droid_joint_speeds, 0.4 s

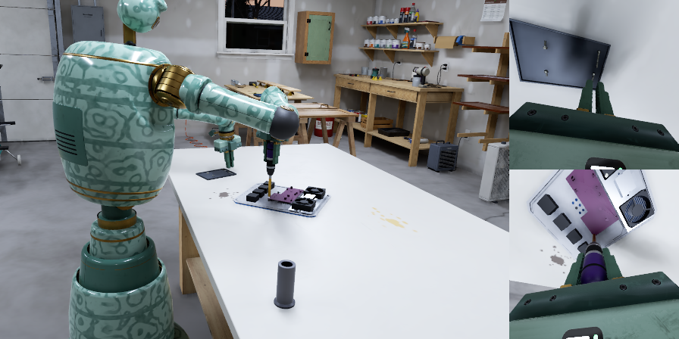R joints 65 62 -60 117 117 -119 -86, 429 -305 164, 0 0 -100, -7 -100 0, 32. L joints 72 8 -79 63 86 -93 -18, 574 37 43, 14 -3 -99, 98 -17 14, 8. Torso joints 307. Base. Camera -716 -1223 557, 72 63 -28, 66 -75 4

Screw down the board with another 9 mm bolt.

[-0.01, -0.01, 0.00, -0.01, -0.02, 0.01, -0.01, 1.00, 0.00, 0.00, 0.00, 0.00, 0.00, 0.00, 0.00, 0.92, 0.000, 0.000, 0.000, 0.000]
